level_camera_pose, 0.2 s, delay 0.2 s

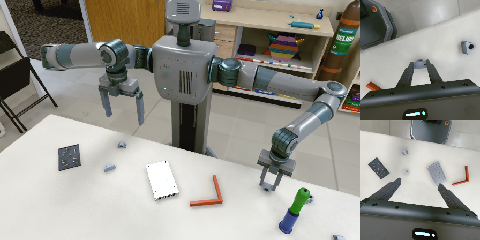R -206 577 733, 0 100 0, 94 0 -34, 128. L 376 859 636, 0 100 0, 87 0 -50, 42. Base. Camera 889, 0 63 78, 100 -1 0
R449644433500600500594500466128 L594715409500600500587500450042 B500500500

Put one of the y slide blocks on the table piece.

L593708409498600501587502450031
